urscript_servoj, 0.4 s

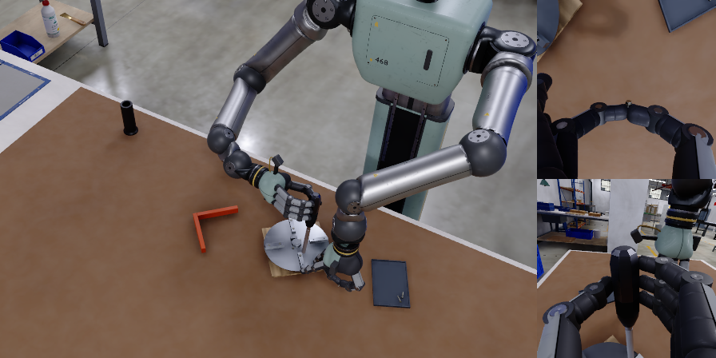R joints 11 37 -17 97 -62 31 101, 481 -72 222, 11 99 -3, 97 -10 20, 23, tips 0 -21 145, 23 20 146, 0 19 146, -23 19 147. L joints 91 11 -111 70 -71 8 52, 599 73 128, 0 1 -100, 14 99 1, 0, tips 0 9 129, 23 -84 142, 0 -5 131, -23 -93 137. Torso joints 779. Base. Camera 1499 333 1477, -61 -32 -73, -48 88 2
servoj([0.1977, 0.6381, -0.2945, 1.6913, -1.0828, 0.5328, 1.7668]) # right
rq_move(209) # right
set_thumb([0.000, -0.021, 0.145]) # right
set_index([0.023, 0.020, 0.146]) # right
set_middle([0.000, 0.019, 0.146]) # right
set_ring([-0.023, 0.019, 0.147]) # right
servoj([1.5867, 0.1898, -1.9377, 1.2169, -1.2419, 0.1351, 0.9081]) # left
rq_move(255) # left
set_thumb([0.000, 0.009, 0.129]) # left
set_index([0.023, -0.084, 0.142]) # left
set_middle([0.000, -0.005, 0.131]) # left
set_ring([-0.023, -0.093, 0.137]) # left
set_torso([0.779])
set_base([0.000, 0.000, 0.0000])

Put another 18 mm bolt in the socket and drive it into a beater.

servoj([0.0654, 0.6532, -0.3424, 1.8499, -0.9495, 0.4866, 1.3594]) # right
rq_move(240) # right
set_thumb([0.000, 0.005, 0.133]) # right
set_index([0.023, 0.005, 0.141]) # right
set_middle([0.000, 0.005, 0.141]) # right
set_ring([-0.023, 0.004, 0.142]) # right
servoj([1.5762, 0.1313, -1.9196, 1.2386, -1.2402, 0.1103, 1.0969]) # left
set_thumb([0.000, 0.006, 0.127]) # left
set_middle([0.000, -0.001, 0.128]) # left
set_torso([0.784])
set_base([0.000, 0.000, -0.0001])
